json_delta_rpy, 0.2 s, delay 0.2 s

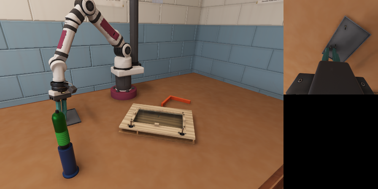R 155 -385 26, 8 -11 -99, -44 89 -14, 11. Camera 873 -397 426, -78 48 -40, 52 86 2

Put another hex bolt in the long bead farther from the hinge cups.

{"arm": {"position": {"x": 0.0, "y": 0.1, "z": -0.4}}}
